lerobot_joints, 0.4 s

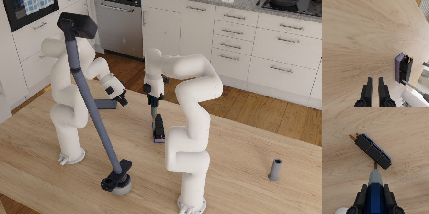R joints 23 2 25 114 0 64 63, 380 27 236, 0 1 -100, -26 -97 -1, 29. L joints -5 10 -5 134 49 56 -32, 475 279 91, 0 -63 -78, 24 -75 61, 11. Camera -847 -647 1240, 71 37 -60, 46 -89 0
{"right_j1.pos": 22.8, "right_j2.pos": 1.5, "right_j3.pos": 25.4, "right_j4.pos": 114.1, "right_j5.pos": -0.3, "right_j6.pos": 64.2, "right_j7.pos": 63.4, "right_grip.pos": 32, "left_j1.pos": -5.2, "left_j2.pos": 10.0, "left_j3.pos": -4.8, "left_j4.pos": 133.7, "left_j5.pos": 49.4, "left_j6.pos": 56.4, "left_j7.pos": -32.3, "left_grip.pos": 12}

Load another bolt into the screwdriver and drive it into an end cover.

{"right_j1.pos": 22.8, "right_j2.pos": 1.5, "right_j3.pos": 25.4, "right_j4.pos": 113.9, "right_j5.pos": -0.3, "right_j6.pos": 64.3, "right_j7.pos": 63.3, "right_grip.pos": 0, "left_j1.pos": -1.8, "left_j2.pos": 11.7, "left_j3.pos": -8.2, "left_j4.pos": 131.6, "left_j5.pos": 42.1, "left_j6.pos": 48.7, "left_j7.pos": 9.0, "left_grip.pos": 12}
